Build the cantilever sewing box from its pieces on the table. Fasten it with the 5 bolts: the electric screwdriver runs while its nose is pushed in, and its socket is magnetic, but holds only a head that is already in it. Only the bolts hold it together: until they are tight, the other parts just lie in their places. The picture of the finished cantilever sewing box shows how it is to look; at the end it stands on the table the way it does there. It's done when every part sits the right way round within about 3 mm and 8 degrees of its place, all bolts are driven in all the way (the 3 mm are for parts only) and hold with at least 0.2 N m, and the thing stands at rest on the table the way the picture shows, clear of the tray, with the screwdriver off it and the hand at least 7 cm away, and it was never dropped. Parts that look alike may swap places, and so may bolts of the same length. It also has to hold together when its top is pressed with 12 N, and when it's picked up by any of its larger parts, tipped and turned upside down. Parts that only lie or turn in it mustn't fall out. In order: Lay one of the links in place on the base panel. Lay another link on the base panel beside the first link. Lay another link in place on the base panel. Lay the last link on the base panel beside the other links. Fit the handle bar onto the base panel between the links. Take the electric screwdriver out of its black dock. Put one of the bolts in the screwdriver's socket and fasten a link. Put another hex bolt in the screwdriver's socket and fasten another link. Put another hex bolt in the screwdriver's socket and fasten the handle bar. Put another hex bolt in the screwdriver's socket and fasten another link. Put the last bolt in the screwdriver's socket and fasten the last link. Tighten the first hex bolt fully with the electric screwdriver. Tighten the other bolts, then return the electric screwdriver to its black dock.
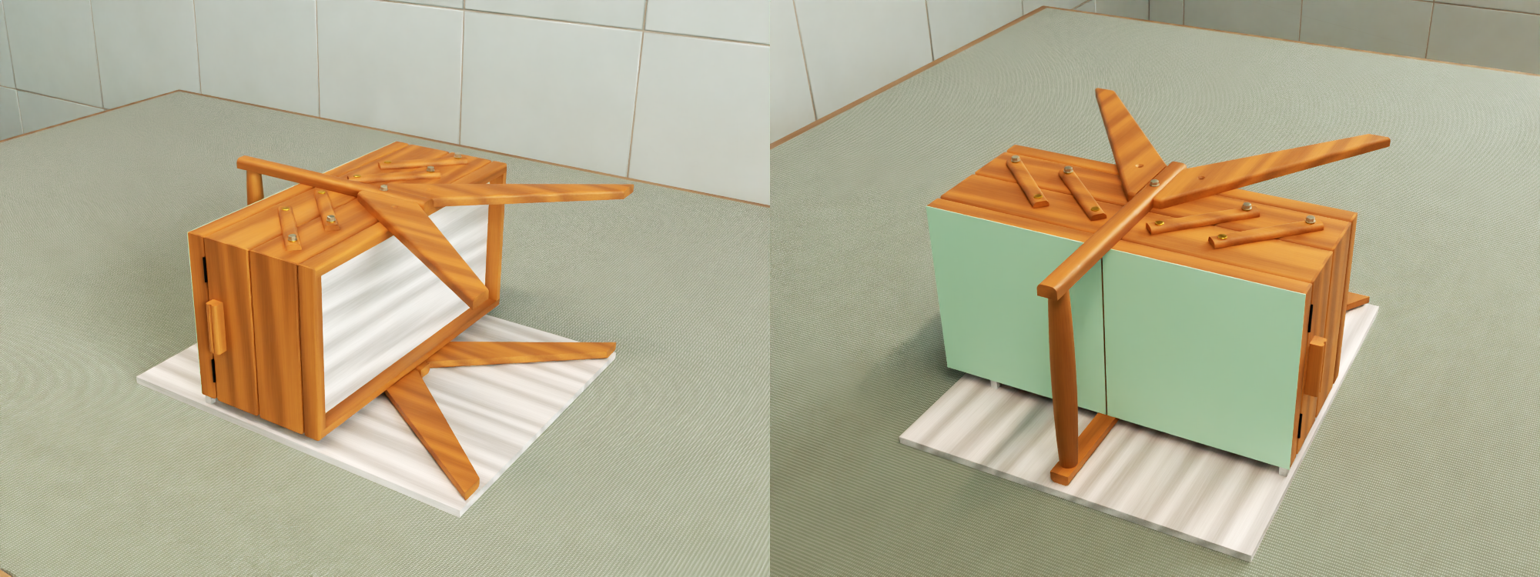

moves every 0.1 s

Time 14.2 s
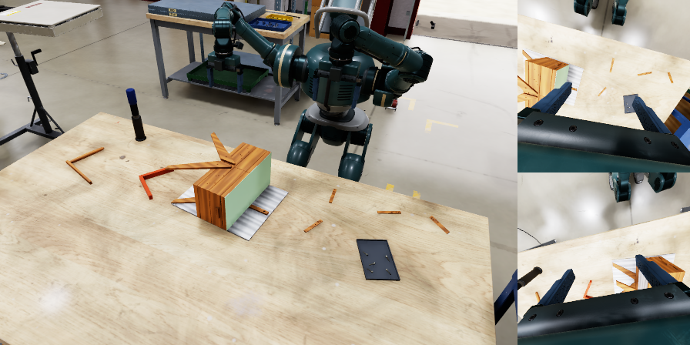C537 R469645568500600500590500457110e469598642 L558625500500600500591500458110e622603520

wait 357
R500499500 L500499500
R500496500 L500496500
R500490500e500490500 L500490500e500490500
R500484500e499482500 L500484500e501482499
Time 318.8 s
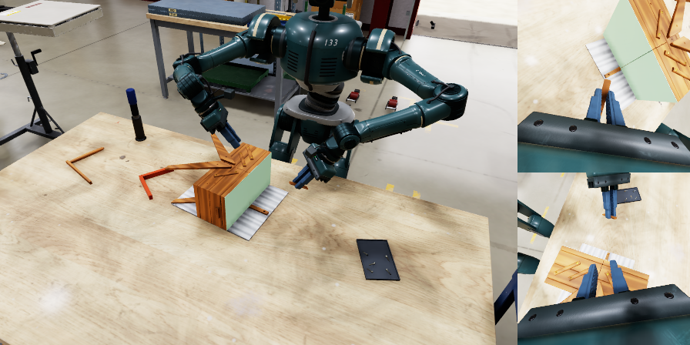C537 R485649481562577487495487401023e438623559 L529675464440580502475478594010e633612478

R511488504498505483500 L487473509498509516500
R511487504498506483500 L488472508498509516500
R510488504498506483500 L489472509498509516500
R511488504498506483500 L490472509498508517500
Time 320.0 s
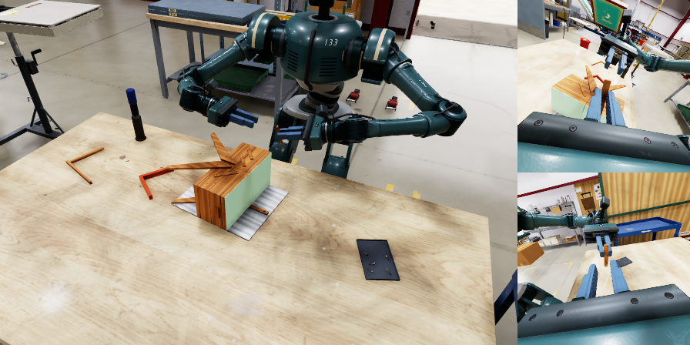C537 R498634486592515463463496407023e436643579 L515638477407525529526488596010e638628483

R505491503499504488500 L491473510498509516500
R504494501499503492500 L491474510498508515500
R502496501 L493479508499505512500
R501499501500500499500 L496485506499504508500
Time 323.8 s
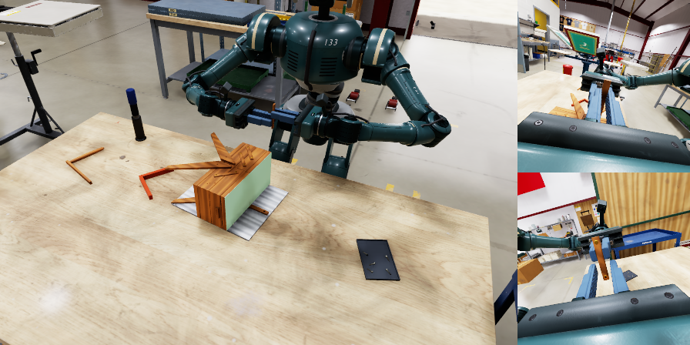C537 R512630482591501458458500409023e441647575 L510624482409499542542501591010e630637483

hold
hold
hold
hold
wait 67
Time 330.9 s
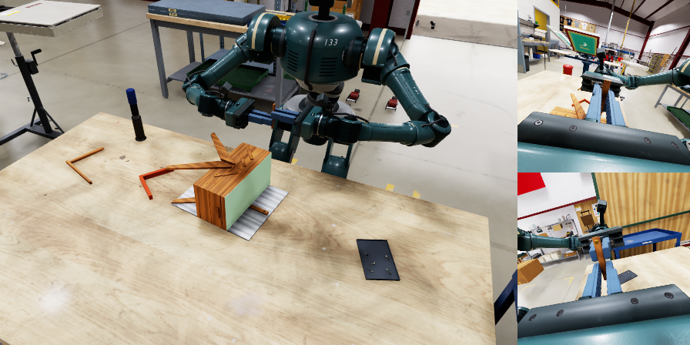C537 R512630483591501458458500409010e441647575 L510624482409499542542501591010e630637483

hold
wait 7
L500500500500500499516
hold
hold
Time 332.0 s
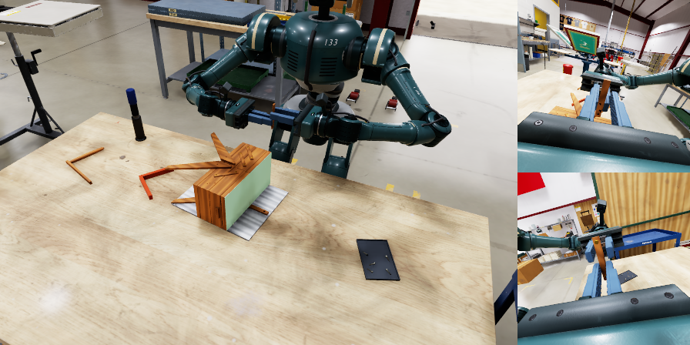C537 R511630482591501458458500409010e441647575 L510624482409500542542501591026e630637483

hold
hold
R493501503500499501500 L506500497
R484503506500499502500 L514499493
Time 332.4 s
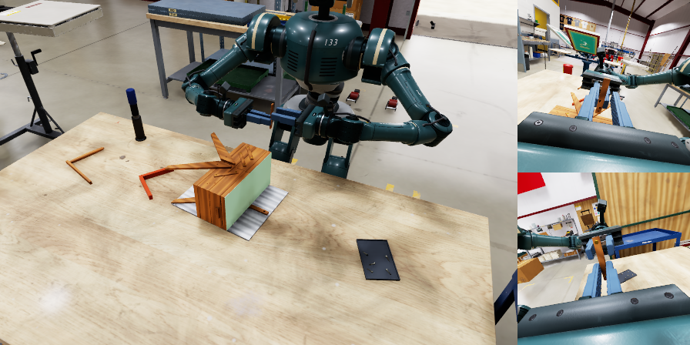C537 R509631483591502459459500409010e440647575 L512624481409500542542501591026e631637483

R481507503501498506500 L524498489
R484511498501496512500 L532497486
R487513494502494516500 L530498486
R487514493502494517500 L521499489e513494505
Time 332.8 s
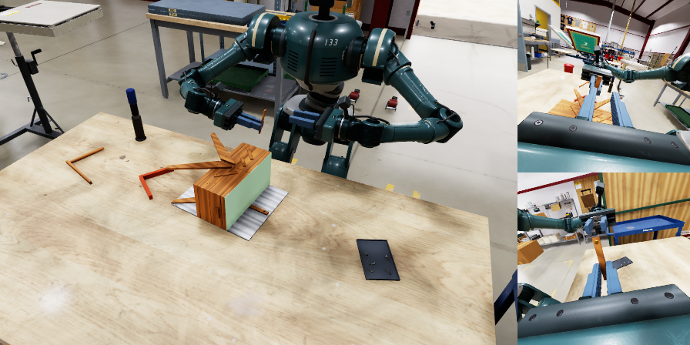C537 R502635482592520465466495406010e438642574 L525623476409500542542501591026e640635486

R486514493501494518500 L511499494
R486514493501494518500
R486515493502494517500 L500500500
R485515493502495517500
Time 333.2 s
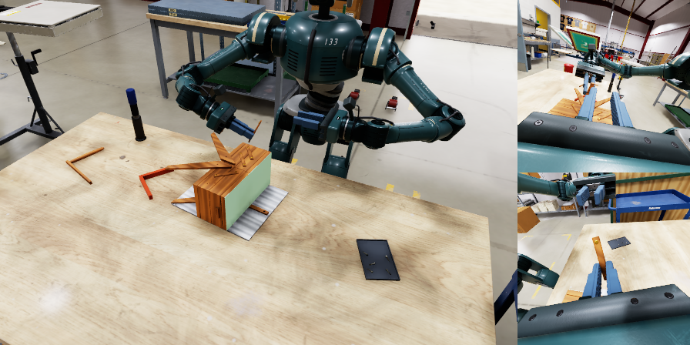C537 R496642479586544474477489403010e438634566 L526623475409500542542501591026e642634487

R485514493501495517500
R486513493501494517500
R486513493502494517500
R486514493502494517500
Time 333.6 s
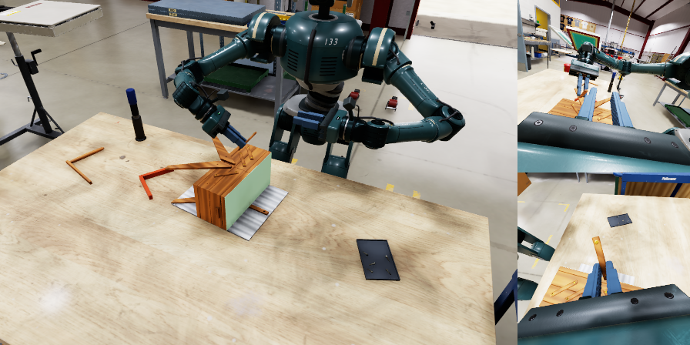C537 R489648476573566483489487402010e439627559 L526623475409500542542501591026e642634487

R484514493501494518500
R483514493501495518500
R483514492502495517500
R483514492502494517500
